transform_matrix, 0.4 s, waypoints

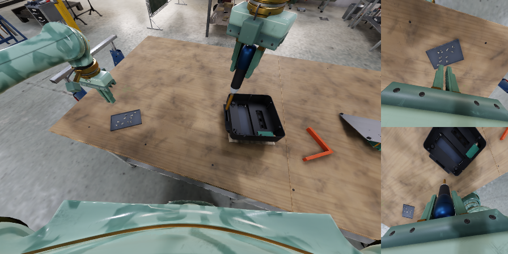R 480 -119 326, 0 0 -100, -61 -79 0, 35. L 515 344 156, 0 0 -100, 24 97 0, 7. Base. Head 3 58. Camera 164 3 531, 53 2 -85, 5 -100 0
right matrix: 0.789 -0.614 -0.004 0.480 -0.614 -0.789 0.002 -0.119 -0.005 0.001 -1.000 0.326; gripper: 0.035
left matrix: -0.971 0.241 -0.004 0.515 0.241 0.971 0.003 0.344 0.005 0.002 -1.000 0.156; gripper: 0.007
base: 0.000 0.000 0.000
head: 0.046 1.011

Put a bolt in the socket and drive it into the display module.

right matrix: 0.790 -0.613 0.000 0.479 -0.613 -0.790 0.003 -0.119 -0.002 -0.002 -1.000 0.327; gripper: 0.025
left matrix: -0.896 -0.445 0.001 0.519 -0.445 0.896 0.002 0.351 -0.001 0.001 -1.000 0.130; gripper: 0.008
